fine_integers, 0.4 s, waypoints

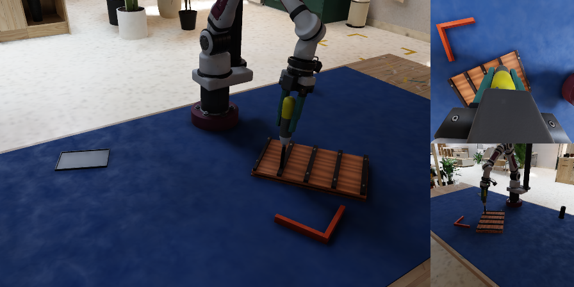R 390 -20 172, 3 -20 -98, -99 -17 1, 33. Camera 1036 -634 653, -72 45 -53, 52 85 1
38993,-1988,17218,22924,-19311,2292,3277

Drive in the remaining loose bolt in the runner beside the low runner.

38993,-1988,16818,22920,-19304,2324,2281
